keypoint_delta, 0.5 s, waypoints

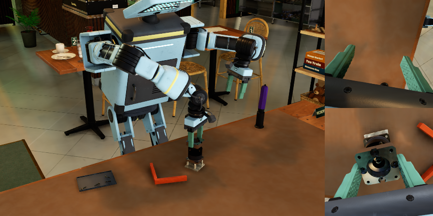R 133 746 1342, 0 100 0, -57 0 -82, 60. L 314 587 1495, -15 99 -3, -44 -4 90, 80. Camera 870, 0 40 91, 100 1 0

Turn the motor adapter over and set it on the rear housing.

R500499500495501492506501508 L497494511530508503545499511
